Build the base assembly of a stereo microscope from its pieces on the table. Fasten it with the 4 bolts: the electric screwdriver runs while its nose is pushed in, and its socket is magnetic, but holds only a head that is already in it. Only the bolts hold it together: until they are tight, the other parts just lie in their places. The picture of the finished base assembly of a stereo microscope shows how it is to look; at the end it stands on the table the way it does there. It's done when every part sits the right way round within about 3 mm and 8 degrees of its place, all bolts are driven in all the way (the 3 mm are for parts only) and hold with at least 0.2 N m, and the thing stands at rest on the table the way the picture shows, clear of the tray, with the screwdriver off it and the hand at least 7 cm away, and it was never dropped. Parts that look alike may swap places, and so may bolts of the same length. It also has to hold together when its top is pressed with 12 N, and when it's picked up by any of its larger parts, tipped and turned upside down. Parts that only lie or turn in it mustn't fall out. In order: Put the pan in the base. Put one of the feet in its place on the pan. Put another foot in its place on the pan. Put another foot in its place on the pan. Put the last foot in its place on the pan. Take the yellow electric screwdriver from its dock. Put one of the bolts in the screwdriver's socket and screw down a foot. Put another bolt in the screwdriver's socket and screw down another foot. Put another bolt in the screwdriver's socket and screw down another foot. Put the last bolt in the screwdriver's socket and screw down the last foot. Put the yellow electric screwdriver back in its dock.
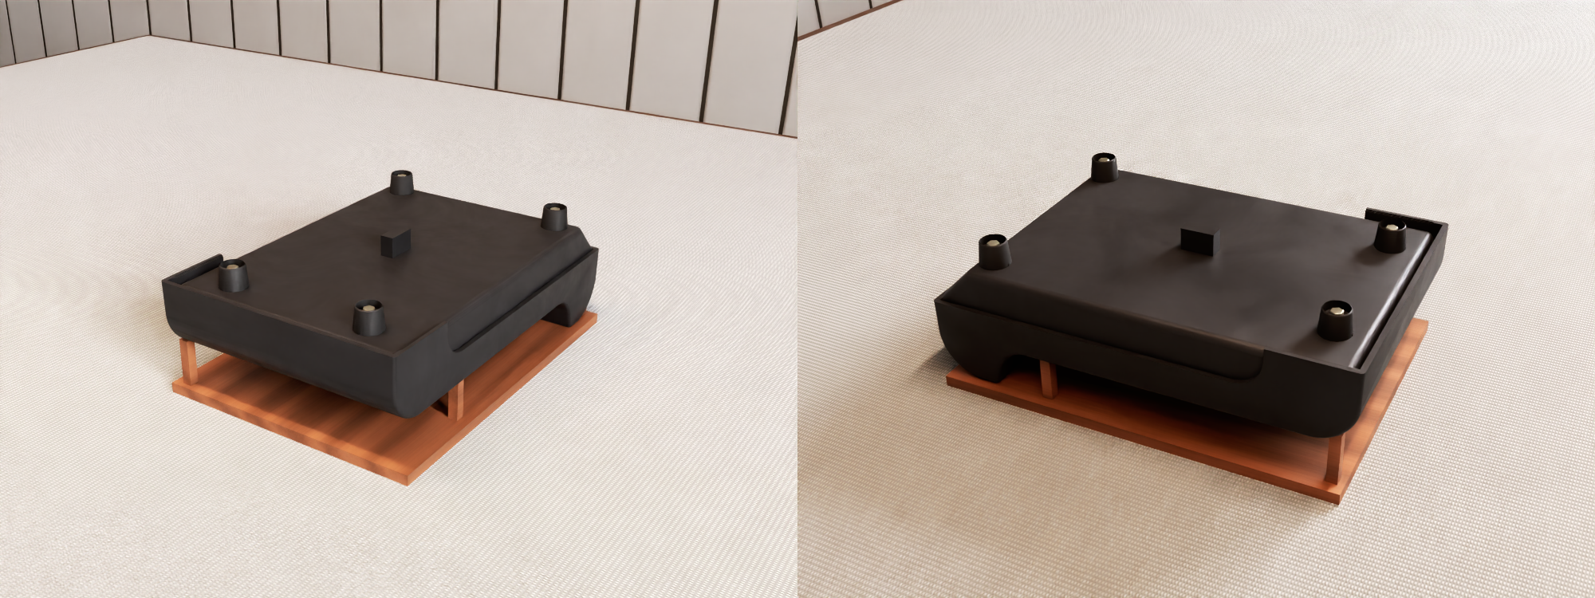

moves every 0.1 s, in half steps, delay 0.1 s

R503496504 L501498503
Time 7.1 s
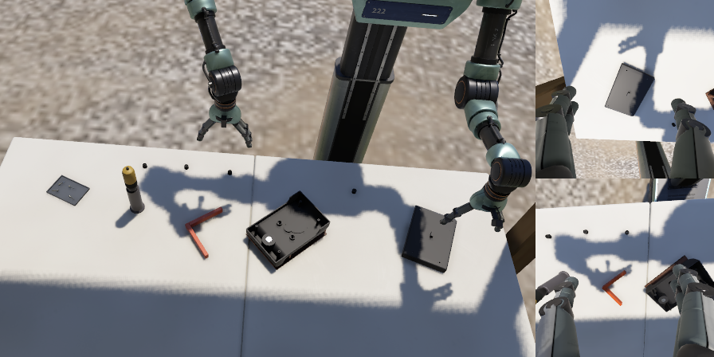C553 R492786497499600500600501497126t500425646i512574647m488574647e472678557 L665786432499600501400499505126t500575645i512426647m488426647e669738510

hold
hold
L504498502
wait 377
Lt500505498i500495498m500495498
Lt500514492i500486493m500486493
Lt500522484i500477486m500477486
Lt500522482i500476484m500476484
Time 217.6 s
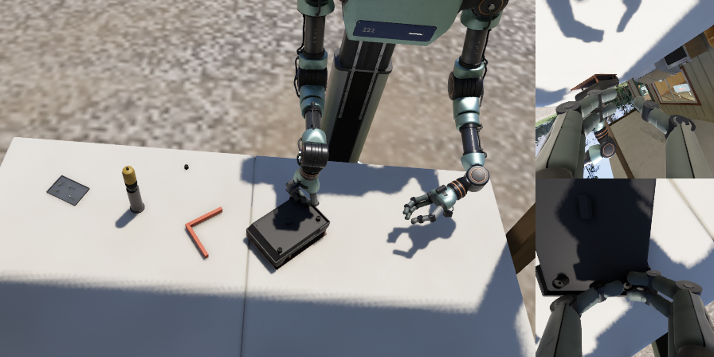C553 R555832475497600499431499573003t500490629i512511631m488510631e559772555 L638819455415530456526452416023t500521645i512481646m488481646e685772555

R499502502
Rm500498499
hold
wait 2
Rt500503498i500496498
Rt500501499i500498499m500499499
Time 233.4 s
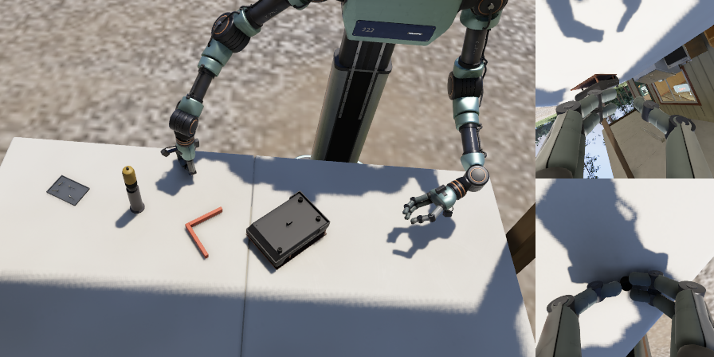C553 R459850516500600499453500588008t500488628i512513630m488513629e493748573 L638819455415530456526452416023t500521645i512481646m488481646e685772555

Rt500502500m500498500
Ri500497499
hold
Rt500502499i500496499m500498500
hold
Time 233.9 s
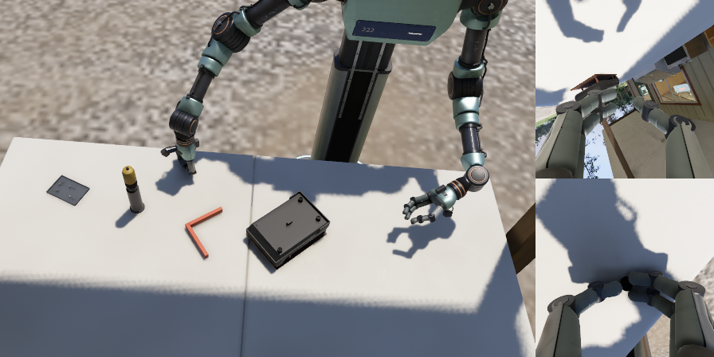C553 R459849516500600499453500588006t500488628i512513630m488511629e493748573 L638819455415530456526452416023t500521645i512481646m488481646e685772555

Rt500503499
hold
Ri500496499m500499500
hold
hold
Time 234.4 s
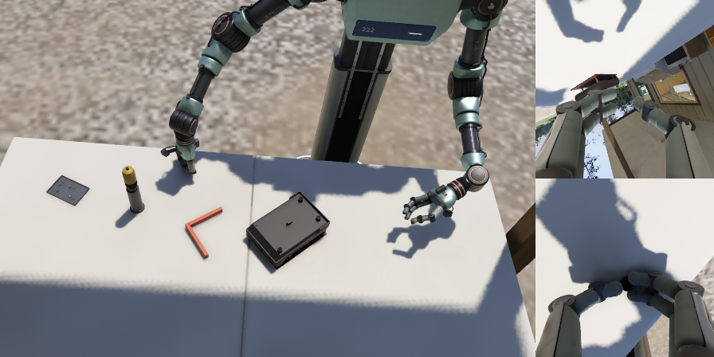C553 R459849516500600499453500588005t500489628i512512630m488510629e493748573 L638819455415530456526452416023t500521645i512481646m488481646e685772555

Rt500503499i500495498
Rm500498499
hold
hold
Rm500499500
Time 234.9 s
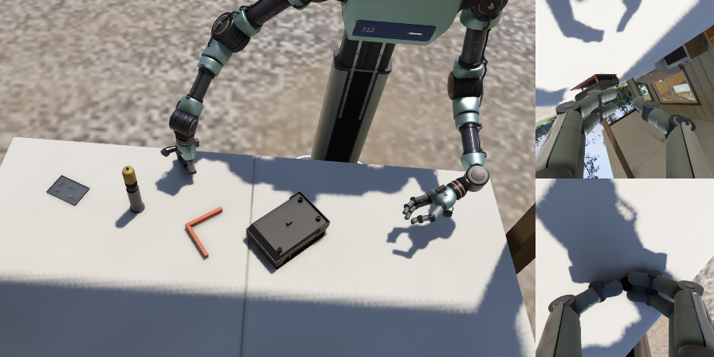C553 R459849516500600500453500588004t500489628i512512630m488509629e493748574 L638819455415530456526452416023t500521645i512481646m488481646e685772555

hold
hold
hold
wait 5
R502494501
R502484501
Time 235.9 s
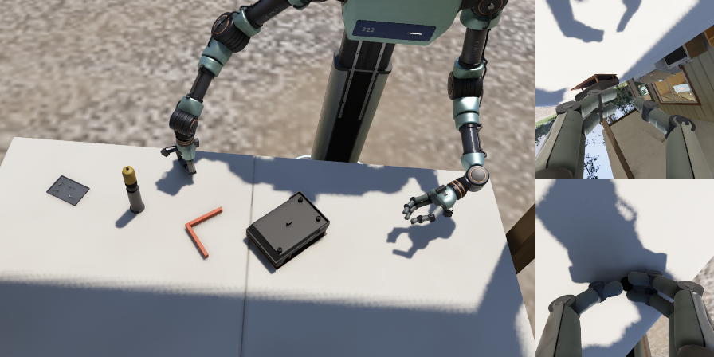C553 R459849516500600500453500588004t500489628i512512631m488509629e493748574 L638819455415530456526452416023t500521645i512481646m488481646e685772555

R504470495500498500500i500494497
R516456481
R533452465500496500500
R555458447500494500500
R567466437500492500500
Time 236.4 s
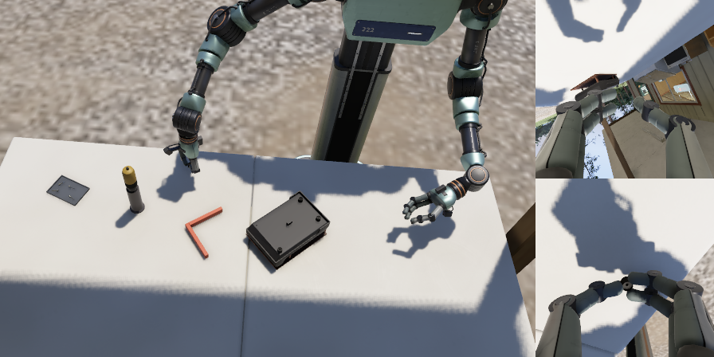C553 R464840510499600500451500587004t500489628i512512631m488509629e490744575 L638819456415530456526452416023t500521645i512481646m488481646e685772555

R572470431500492500500
R574474427501492498500
R572476431501492498500
R573476433500492500500
R572478435500492500500
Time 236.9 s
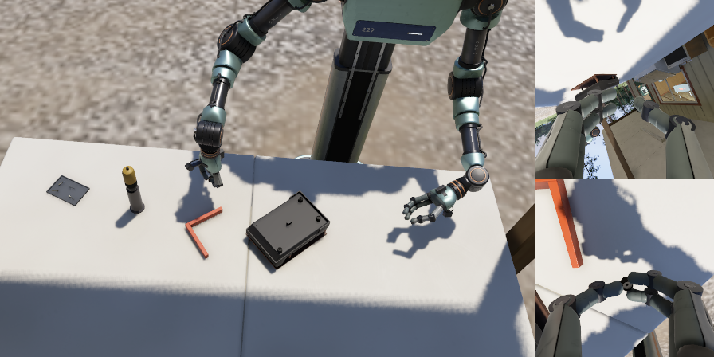C553 R483833491500600500444500583004t500489628i512512631m488509630e498753567 L638819455415530456526452416023t500521645i512481646m488481646e685772555

R573480433498490499500
R571480432498490499500
R571482432500492500500
R571482432500492500500
R571482432499492502500
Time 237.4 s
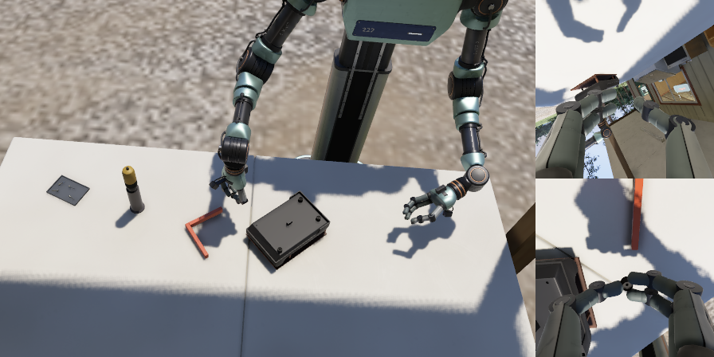C553 R504828470501600500437501578004t500489628i512512631m488509630e516763549 L638819455415530456526452416023t500521645i512481646m488481646e685772555

R571480432499492502500
R569480436500492500500
R561484443500492500500
R545494458
R525504477498498499500
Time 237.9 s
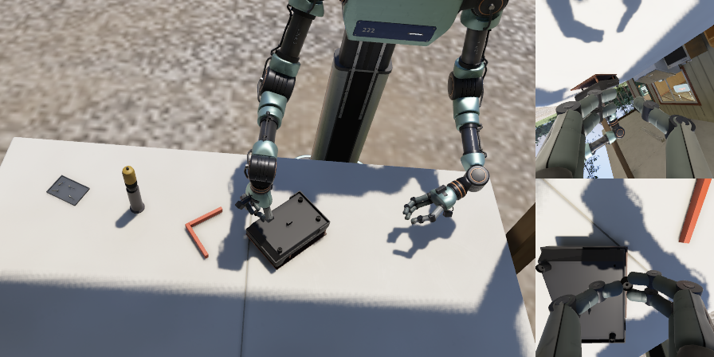C553 R521825454500600500432500573004t500489628i512512631m488509630e532763533 L638819455415530456526452416023t500521645i512481646m488481646e685772555

R509508491498498499500
hold
Rm500499500
hold
hold
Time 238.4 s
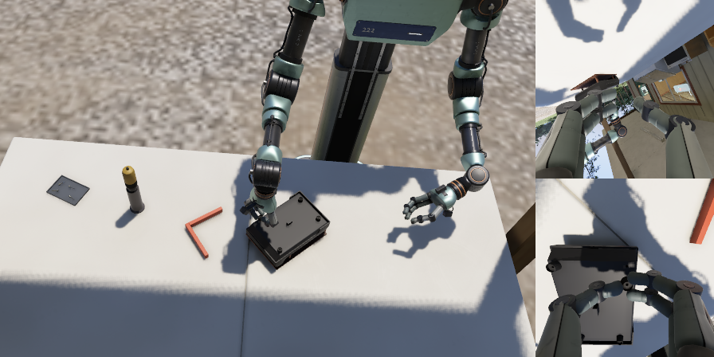C553 R522826453500600499431501573004t500489628i512512631m488509630e533763531 L638819455415530456526452416023t500521645i512481646m488481646e685772555

hold
Rt500504499
hold
hold
hold
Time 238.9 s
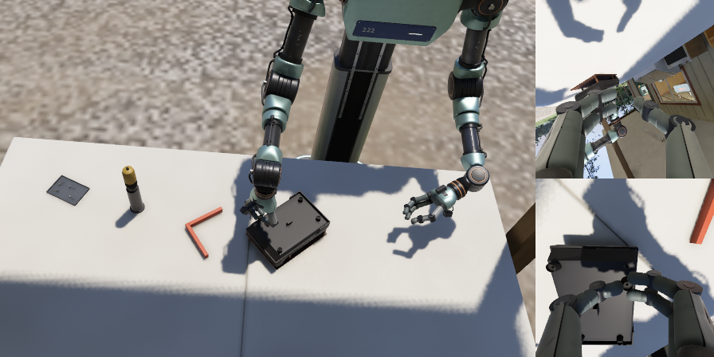C553 R522826452500600499432501573004t500490629i512512631m488510630e533763531 L638819455415530456526452416023t500521645i512481646m488481646e685772555

hold
hold
hold
hold
hold
R502498501
hold
hold
hold
hold
hold
hold
hold
hold
Ri500494496
hold
R499498502
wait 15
Rt500503498
hold
hold
hold
hold
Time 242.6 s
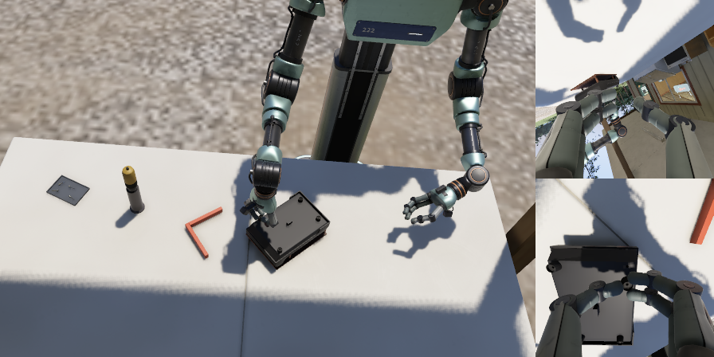C553 R522826452500600499432501573004t500490629i512512631m488510630e533763531 L638819455415530456526452416023t500521645i512481646m488481646e685772555

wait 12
R498502499
R496506498501500503500
R495508497
R495506497
R495506497499500502500
R495508497
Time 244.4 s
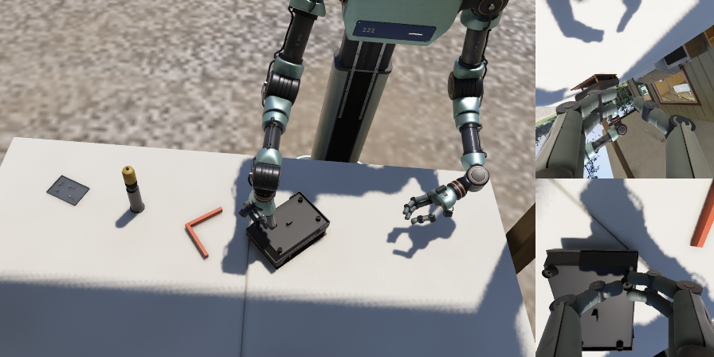C553 R521828452499600500432499573004t500490629i512512631m488510630e533762530 L638819455415530456526452416023t500521645i512481646m488481646e685772555

R496508498
R496506500501500503500
R496508500
R496508498
R500508500
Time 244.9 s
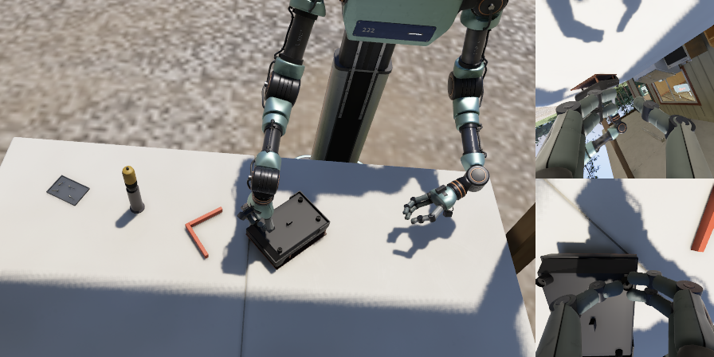C553 R519831451497600500432498573004t500490629i512512631m488510630e533761528 L638819455415530456526452416023t500521645i512481646m488481646e685772555

R503508504
R502506505
R502502505m500499500
hold
R501500503
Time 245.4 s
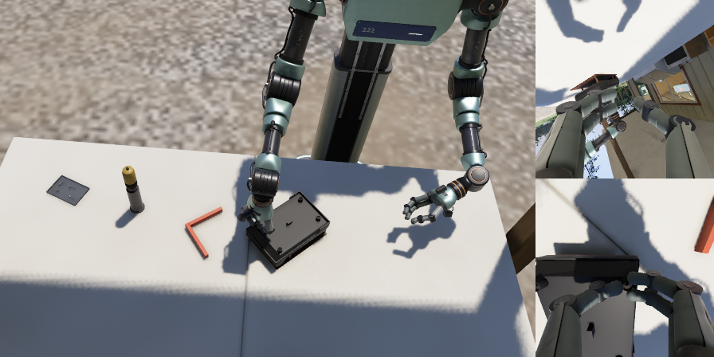C553 R520833451497600500432498573004t500489629i512512630m488509630e534761528 L638819455415530456526452416023t500521645i512481646m488481646e685772555

Rt500504498
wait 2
Rt500503499i500496498
Rt500501499i500498499
Rt500499500i500501500m500501500
Rt500498500i500502500m500502500
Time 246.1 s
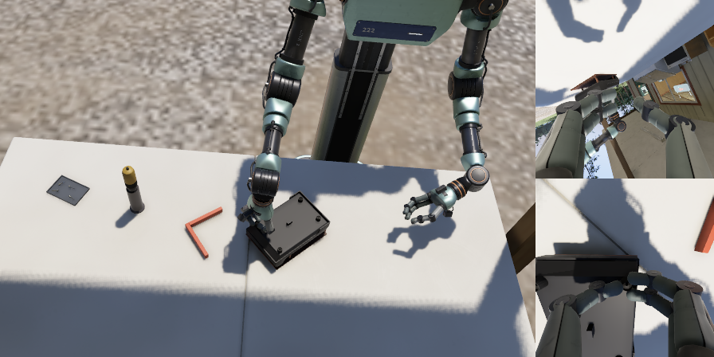C553 R520833451497600500432498573004t500489629i512512630m488509630e534761528 L638819455415530456526452416023t500521645i512481646m488481646e685772555

Rt500496500i500504500m500504500
Ri500504500m500505500
Rt500497500
Ri500503501m500504501
Rt500498500i500504501m500504501
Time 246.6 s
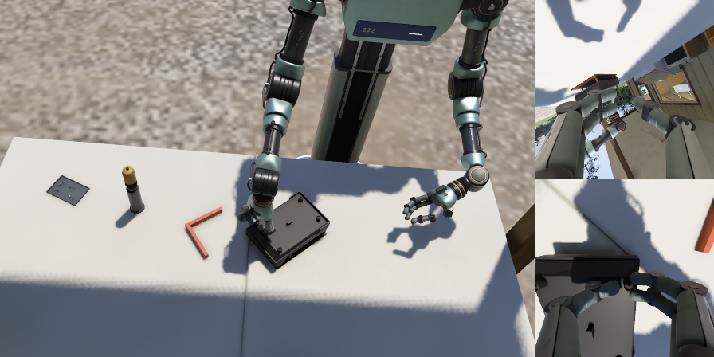C553 R520833451497600500432498573012t500485629i512515630m488513629e534761528 L638819455415530456526452416023t500521645i512481646m488481646e685772555

R499494502i500504501
R501490503t500496500i500506501m500507501
R502484501i500506500m500507501
R502476501t500496500i500506500m500507500
R501468503m500505501
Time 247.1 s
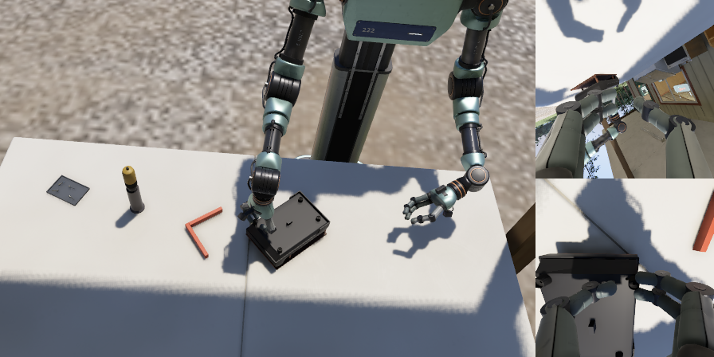C553 R520831451497600500432498573023t500481629i512522631m488520631e534761528 L638819455415530456526452416023t500521645i512481646m488481646e685772555

R501464503t500498501
R500478504i500499500
R498492504
R499498502i500498500m500500499
Ri500497500m500499500
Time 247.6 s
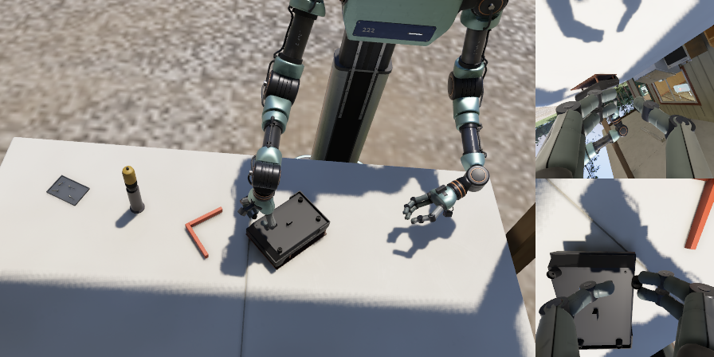C553 R520825451497600500432498573028t500479630i512524631m488523631e533762529 L638819455415530456526452416023t500521645i512481646m488481646e685772555

hold
Ri500497499m500499500
Rm500499500
Ri500498499m500498500
hold
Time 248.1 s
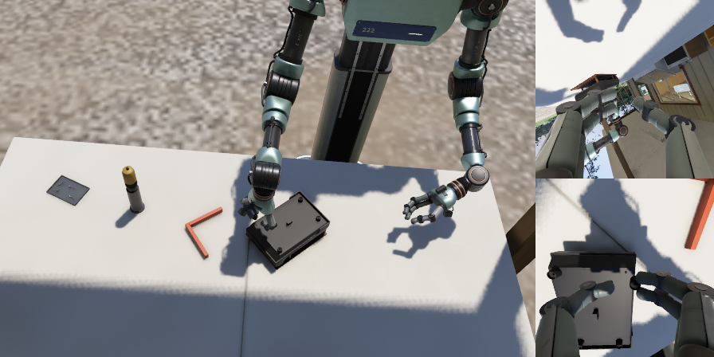C553 R520825451497600500432498573025t500479630i512521630m488522631e533762529 L638819455415530456526452416023t500521645i512481646m488481646e685772555

hold
hold
Ri500500501m500499500
hold
hold
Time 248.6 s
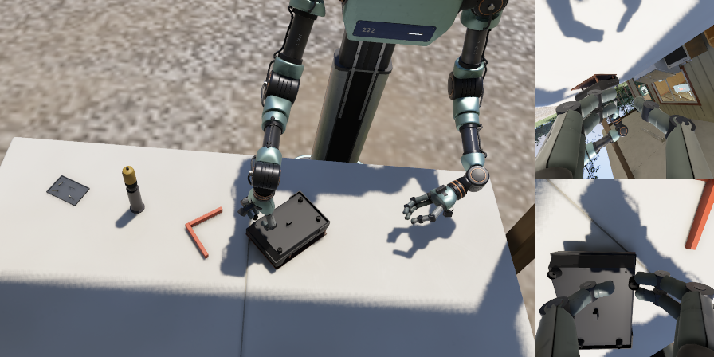C553 R520825451497600500432498573024t500479630i512520630m488520631e533762529 L638819455415530456526452416023t500521645i512481646m488481646e685772555

Ri500501500
hold
hold
Rm500500499
hold
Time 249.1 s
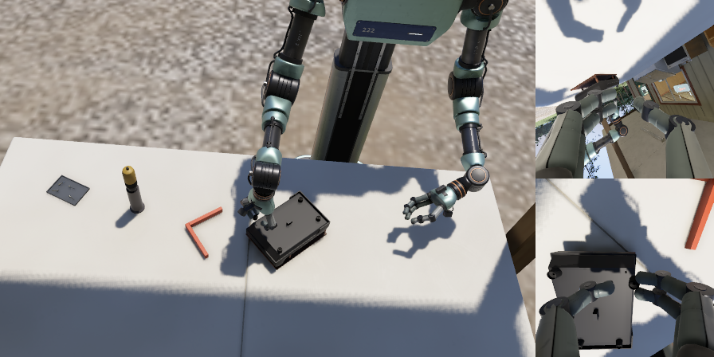C553 R520825451497600500432498573024t500479630i512521631m488519631e533762529 L638819455415530456526452416023t500521645i512481646m488481646e685772555

hold
hold
hold
hold
Rm500501501
hold
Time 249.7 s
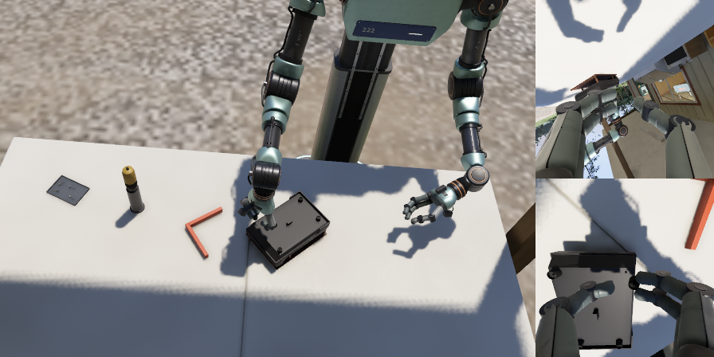C553 R520825451497600500432498573024t500479630i512521631m488519630e533762529 L638819455415530456526452416023t500521645i512481646m488481646e685772555

hold
hold
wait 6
Ri500499500
hold
hold
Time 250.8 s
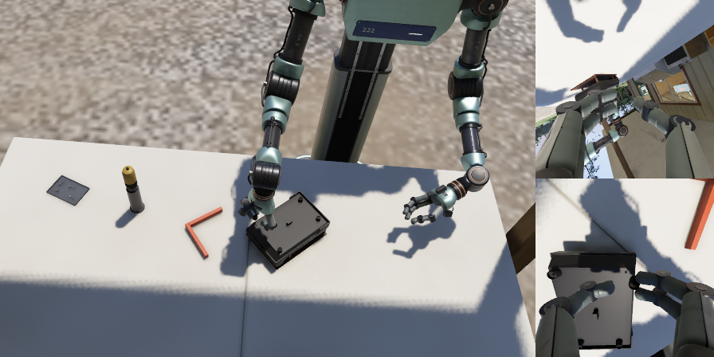C553 R520825451497600500432498573025t500479630i512521631m488520631e533762529 L638819455415530456526452416023t500521645i512481646m488481646e685772555

hold
Ri500499499m500501500
hold
hold
hold
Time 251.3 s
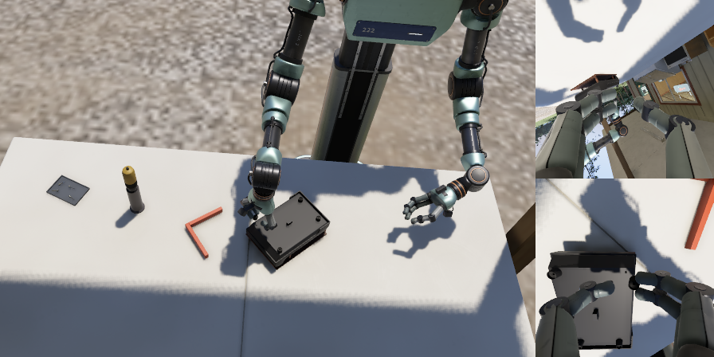C553 R520825451497600500432498573024t500479630i512521630m488520631e533762529 L638819455415530456526452416023t500521645i512481646m488481646e685772555

hold
hold
hold
Ri500501501
Rm500499500
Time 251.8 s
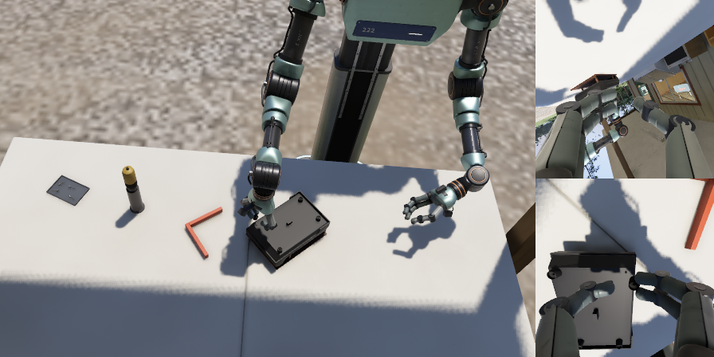C553 R520825451497600500432498573025t500479630i512520630m488521631e533762529 L638819455415530456526452416023t500521645i512481646m488481646e685772555

hold
hold
hold
hold
hold
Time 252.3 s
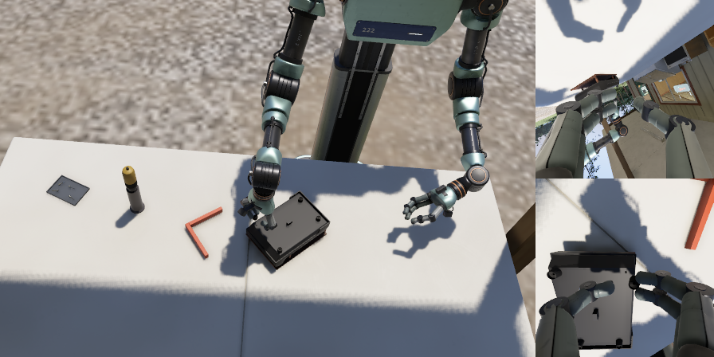C553 R520825451497600500432498573025t500479630i512521631m488520631e533762529 L638819455415530456526452416023t500521645i512481646m488481646e685772555

hold
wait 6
Ri500500499
hold
hold
hold
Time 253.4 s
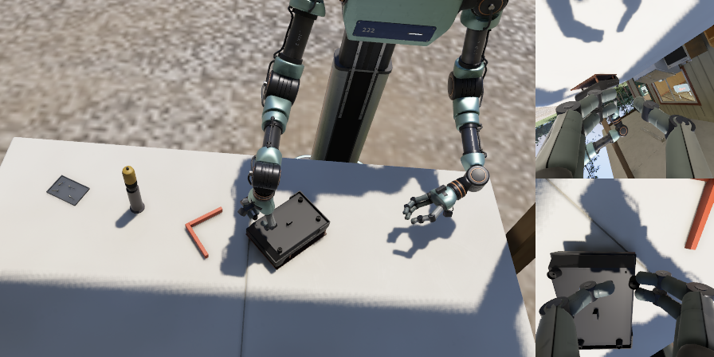C553 R520825451497600500432498573025t500479630i512522630m488520631e533762529 L638819455415530456526452416023t500521645i512481646m488481646e685772555

hold
hold
Ri500499500m500501500
hold
hold
hold
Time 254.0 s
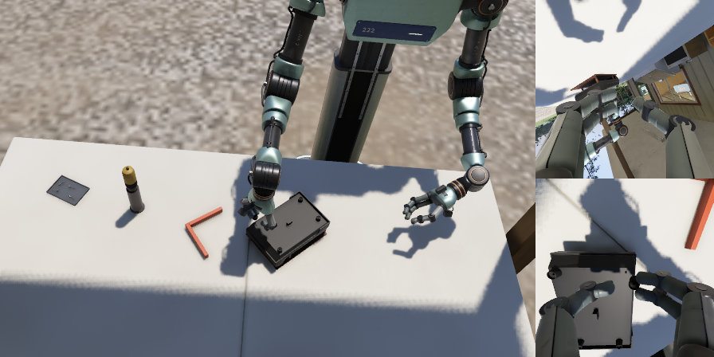C553 R520825451497600500432498573025t500479630i512521630m488520631e533762529 L638819455415530456526452416023t500521645i512481646m488481646e685772555

hold
hold
hold
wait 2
Ri500499501
hold
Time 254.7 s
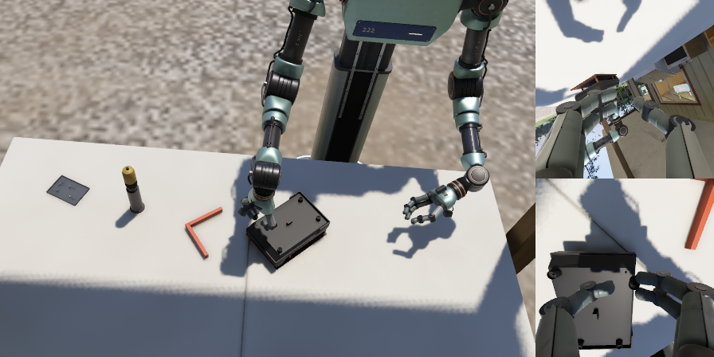C553 R520825451497600500432498573025t500479630i512521630m488520631e533762529 L638819455415530456526452416023t500521645i512481646m488481646e685772555

hold
Ri500499500
hold
hold
Ri500500499
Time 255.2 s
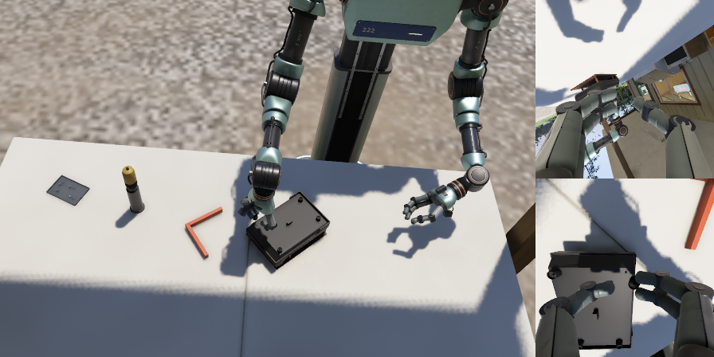C553 R520825451497600500432498573024t500479630i512521631m488520631e533762529 L638819455415530456526452416023t500521645i512481646m488481646e685772555

Rm500500501
hold
Ri500500499
hold
hold
